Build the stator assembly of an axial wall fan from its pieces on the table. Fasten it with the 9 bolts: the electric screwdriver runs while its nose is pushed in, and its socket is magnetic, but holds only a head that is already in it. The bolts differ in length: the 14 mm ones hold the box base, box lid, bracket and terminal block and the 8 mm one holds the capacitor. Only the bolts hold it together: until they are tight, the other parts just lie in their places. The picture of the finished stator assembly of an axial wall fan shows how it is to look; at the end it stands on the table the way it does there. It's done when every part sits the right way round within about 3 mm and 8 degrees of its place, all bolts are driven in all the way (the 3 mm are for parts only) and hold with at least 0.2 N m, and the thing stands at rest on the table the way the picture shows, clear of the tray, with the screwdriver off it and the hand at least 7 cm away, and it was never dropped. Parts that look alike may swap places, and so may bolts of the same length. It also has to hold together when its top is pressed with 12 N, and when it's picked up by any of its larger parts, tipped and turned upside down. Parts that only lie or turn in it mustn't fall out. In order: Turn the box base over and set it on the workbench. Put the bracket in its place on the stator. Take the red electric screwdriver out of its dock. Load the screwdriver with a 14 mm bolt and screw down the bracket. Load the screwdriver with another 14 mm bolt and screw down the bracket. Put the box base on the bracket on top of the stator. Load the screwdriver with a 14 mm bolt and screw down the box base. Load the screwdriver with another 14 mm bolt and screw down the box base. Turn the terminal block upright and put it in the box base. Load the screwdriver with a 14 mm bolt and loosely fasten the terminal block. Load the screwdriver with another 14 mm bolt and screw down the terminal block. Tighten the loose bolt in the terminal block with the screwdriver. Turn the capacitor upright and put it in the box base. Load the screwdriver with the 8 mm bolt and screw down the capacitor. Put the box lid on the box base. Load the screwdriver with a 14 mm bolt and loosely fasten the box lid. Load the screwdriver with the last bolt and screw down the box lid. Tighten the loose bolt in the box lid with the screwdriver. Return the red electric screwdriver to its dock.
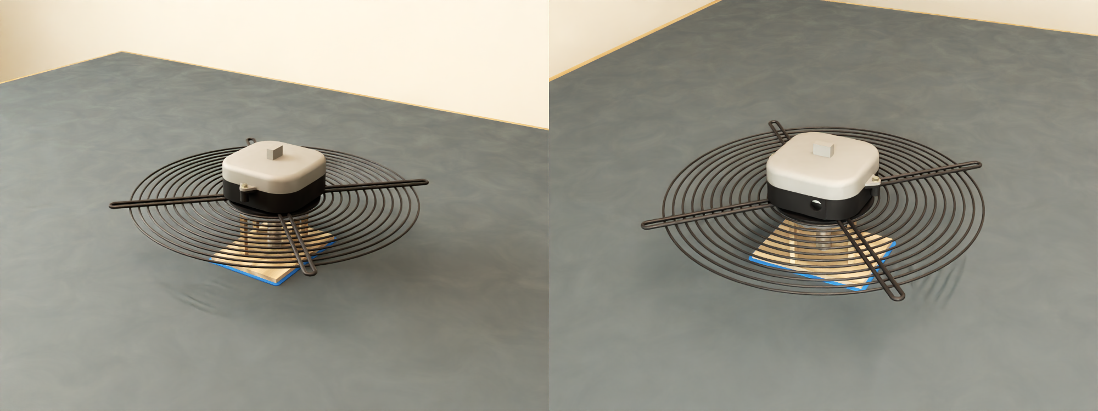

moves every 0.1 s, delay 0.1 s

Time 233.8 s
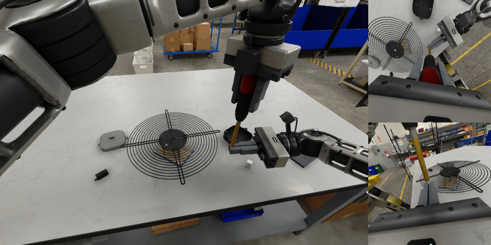C539 R532584323401512500500500600002e618558261 L534548323501600500563500422035e467509298 E500540

R501499501 L500502501500483500500
L500501501500472500500
R499498501 L500501501499468500500
R499498500 L500501500499467500500
R499499499 L500501500500467500500
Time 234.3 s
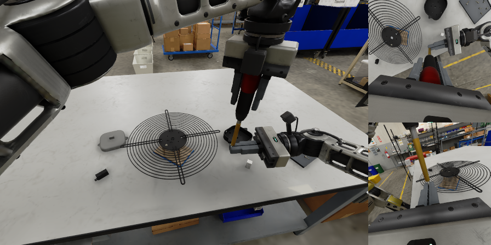C539 R533584323401512500500500600001e618558261 L534548323501600500589499454035e468508298 E500540

R500499498 L500502500500467500500
R502499499 L500502500500467500500
L500501500500467500500
R501499501 L499501500500467500500
R500499501 L499501500499468500500
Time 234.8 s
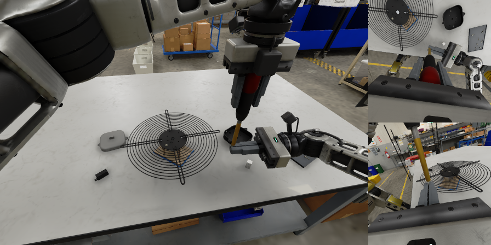C539 R533584323401511500500500600002e618558260 L534548323501600501599499514035e468507297 E500540

L500501500499468500500
R499499500 L501501500500467500500
L501501500500467500500
L500501500500476500500
R500499500 L500501500500497500500
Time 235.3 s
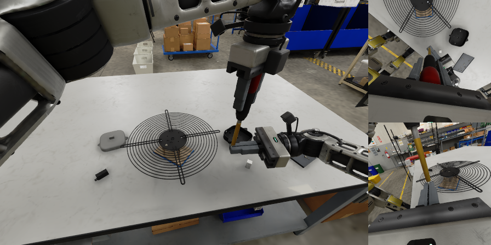C539 R533584323401511500500500600001e618558260 L534548324501600500574499567035e468506297 E500540

R500499501 L500501500500508500500
L500501500500500500500
R500499500 L500501499500494500500
L500501499500501500500
L499501499500506500500
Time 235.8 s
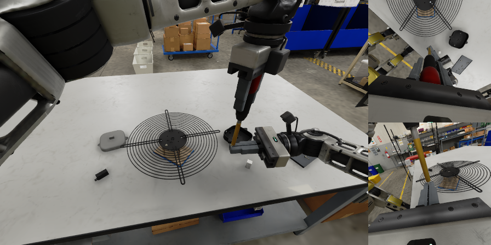C539 R533584323401511500500500600001e618558261 L534548324500600501573499568035e468506297 E500540

R501499500 L499501500500502500500
L499501500500498500500
R501500499
L500501500500501500500
L500500500
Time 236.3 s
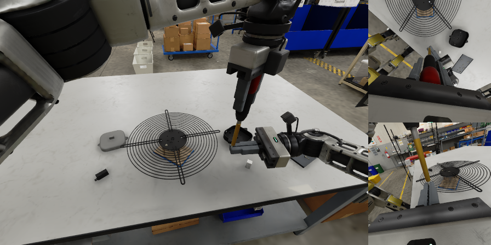C539 R533584323401511500500500600002e618558260 L534548324501600501575499566035e467506297 E500540

R500499500500500501500
hold
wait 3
R501500500
R501500501
R501499501
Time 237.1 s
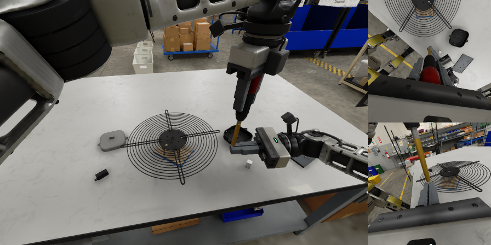C539 R533584323401511500501500600002e618558260 L534548324501600501575499566035e467506297 E500540

R500497500
R500496499
R499497498
R501497499
R503497500
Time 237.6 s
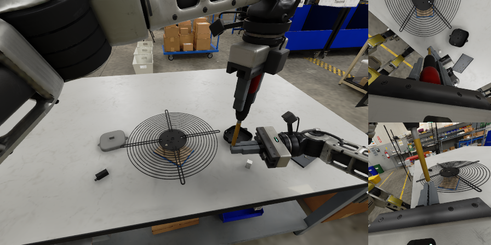C539 R533584323401511501501500600002e618558260 L534548323501600500575499566035e467506297 E500540

R502498501
R499498502 L499502500500501501500
R497499501 L499502500500512501500
R497499499 L500502499500525501500
R499499498 L501502499500532500500
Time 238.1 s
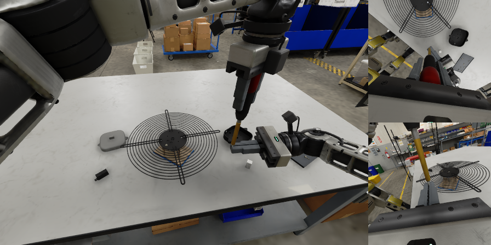C539 R533584323401511501501500600002e618558260 L534547324501600501580499560035e467506297 E500540

R501499498 L501502499500533500500
R502499500 L500502500500533500500
R502499501 L500501500500533500500
R500499502 L500501500500533500500
R498499501 L500501499500533501500
